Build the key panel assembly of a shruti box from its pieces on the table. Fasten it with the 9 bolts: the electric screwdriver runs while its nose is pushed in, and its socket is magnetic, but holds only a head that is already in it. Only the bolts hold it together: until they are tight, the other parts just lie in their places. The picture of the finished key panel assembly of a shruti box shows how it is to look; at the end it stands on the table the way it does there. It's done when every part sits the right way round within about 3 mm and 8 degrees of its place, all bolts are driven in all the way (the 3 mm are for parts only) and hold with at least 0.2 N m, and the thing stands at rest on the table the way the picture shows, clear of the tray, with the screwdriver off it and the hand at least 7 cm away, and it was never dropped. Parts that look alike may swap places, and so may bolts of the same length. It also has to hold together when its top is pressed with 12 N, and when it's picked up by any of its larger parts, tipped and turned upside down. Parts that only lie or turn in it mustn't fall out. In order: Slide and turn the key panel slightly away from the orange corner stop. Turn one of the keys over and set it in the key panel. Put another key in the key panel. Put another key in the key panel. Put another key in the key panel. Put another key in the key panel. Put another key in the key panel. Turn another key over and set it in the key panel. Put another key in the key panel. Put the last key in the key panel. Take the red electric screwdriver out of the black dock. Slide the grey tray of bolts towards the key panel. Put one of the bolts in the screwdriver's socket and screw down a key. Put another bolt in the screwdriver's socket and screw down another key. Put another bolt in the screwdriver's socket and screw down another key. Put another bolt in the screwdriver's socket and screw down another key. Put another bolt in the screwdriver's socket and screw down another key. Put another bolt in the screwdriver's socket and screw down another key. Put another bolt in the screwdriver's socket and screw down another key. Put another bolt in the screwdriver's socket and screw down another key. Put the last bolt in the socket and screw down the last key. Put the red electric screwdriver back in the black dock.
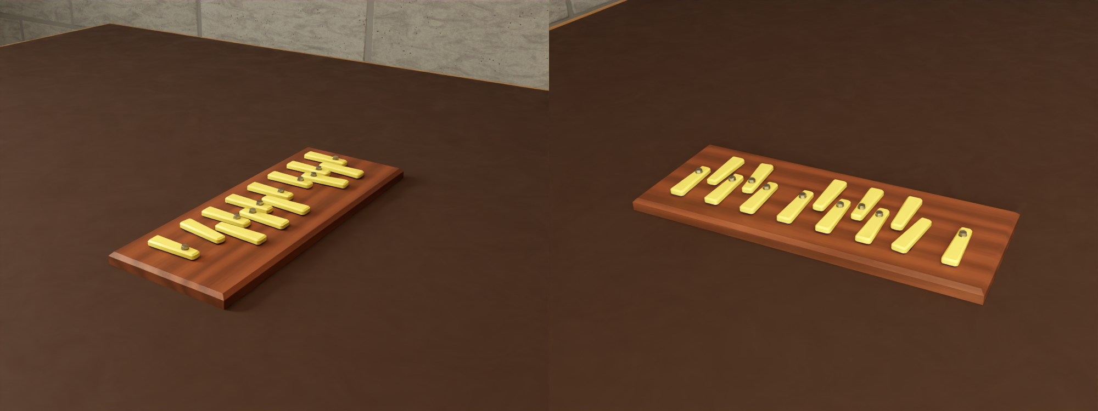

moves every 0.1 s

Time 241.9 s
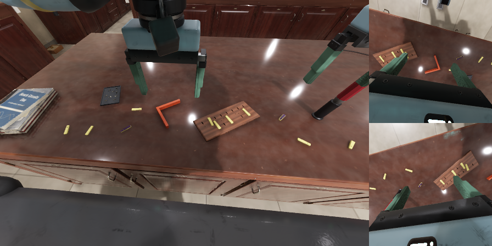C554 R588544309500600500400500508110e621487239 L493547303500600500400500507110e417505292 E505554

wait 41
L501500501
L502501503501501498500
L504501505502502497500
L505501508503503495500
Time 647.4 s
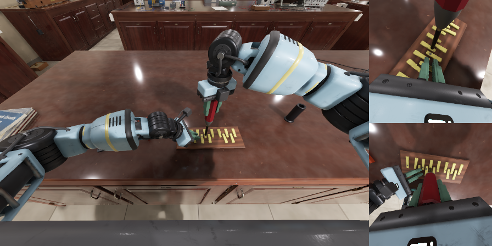C550 R525583330500600500592500539033e591541292 L515618326565571527538500408009e408571284 E500550

R500505501
hold
R500505500
hold
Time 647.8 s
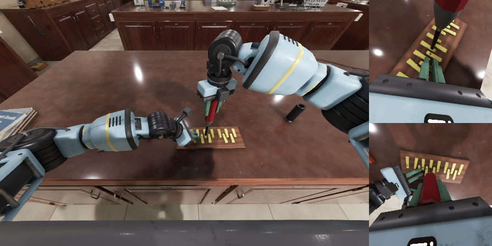C550 R525583330500600500592500539033e591541292 L515618326565571527538500408009e408571284 E500550

hold
Re497519500
hold
R500506501500501500500
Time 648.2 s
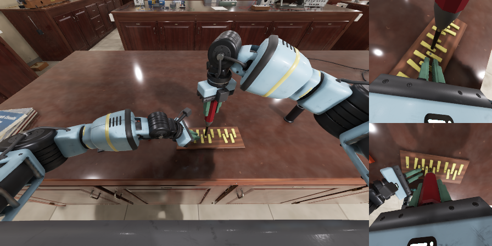C550 R525584331500600500592500538033e590545292 L515618326565571527538500408009e408571284 E500550

hold
hold
hold
hold
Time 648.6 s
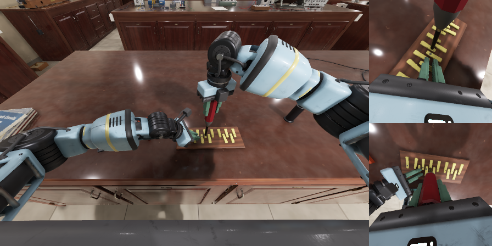C550 R525584331500600499593500538033e590546293 L515618326565571527538500408009e408571284 E500550

hold
R500505500
hold
hold
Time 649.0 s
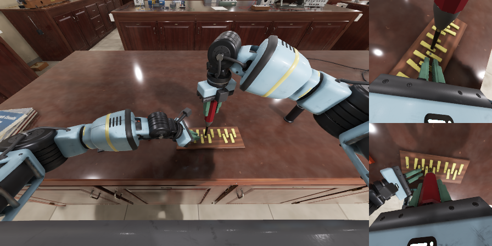C550 R525584331500600500593500538033e590546293 L515618326565571527538500408009e408571284 E500550

hold
hold
R500505500
hold
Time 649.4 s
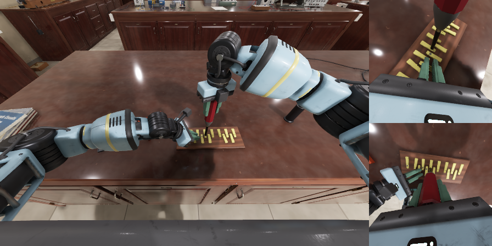C550 R525584331500600500593500538033e590546293 L515618326565571527538500408009e408571284 E500550

hold
hold
R501505500
hold
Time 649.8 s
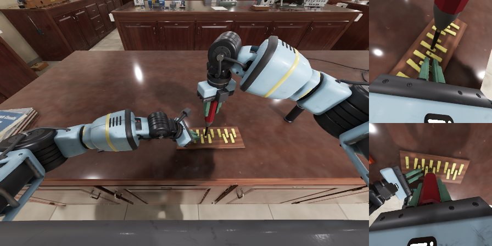C550 R525584331500600500593500538033e591546292 L515618326565571527538500408009e408571284 E500550

R500505500
hold
R500506501
hold
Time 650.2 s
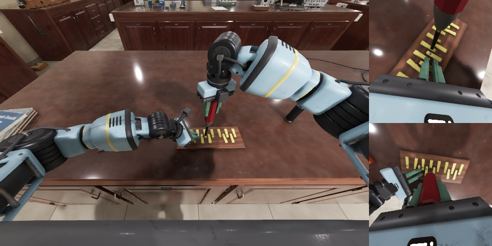C550 R525584331500600500593500538033e590546293 L515618326565571527538500408009e408571284 E500550

R500505500
hold
hold
hold
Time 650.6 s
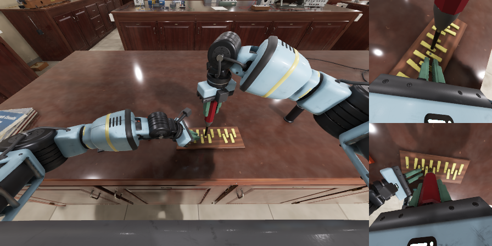C550 R525584331500600500593500538033e590546292 L515618326565571527538500408009e408571284 E500550

hold
hold
Re499511500
hold
hold
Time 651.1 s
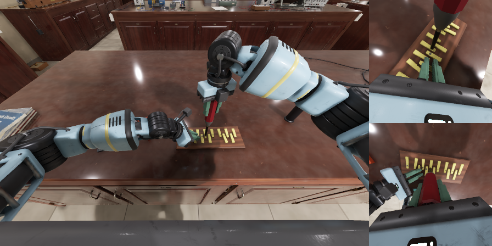C550 R525584330500600500593500538033e590547292 L515618326565571527538500408009e408571284 E500550

hold
hold
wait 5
L500500500500500500491
L499503500
